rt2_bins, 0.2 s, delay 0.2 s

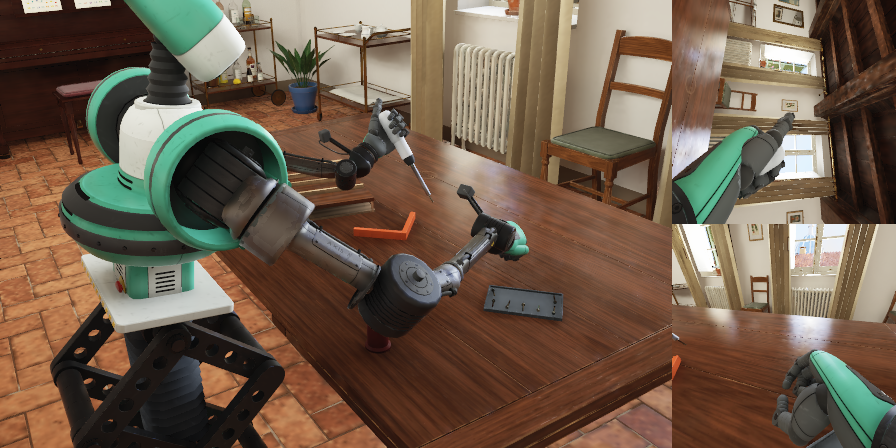R 662 -103 59, 9 63 -77, 99 0 12, 2, tips 18 34 106, 18 59 108, 6 44 74, -10 41 66, -21 38 60. L 679 230 304, 61 -37 70, -64 -75 17, 0, tips 69 -94 79, 21 -36 78, 5 -29 67, -11 -27 63, -27 -33 69. Base. Camera -230 -1033 706, 44 79 -41, 86 -50 -4

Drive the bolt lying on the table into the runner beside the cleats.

0 119 96 122 103 134 114 250 128 128 128 128 128 128 128 128 128 128 128 128 128 128 128 134 162 129 140 138 141 255 128 128 128 128 128 128 128 128 128 128 128 128 128 128 128 128 128 128
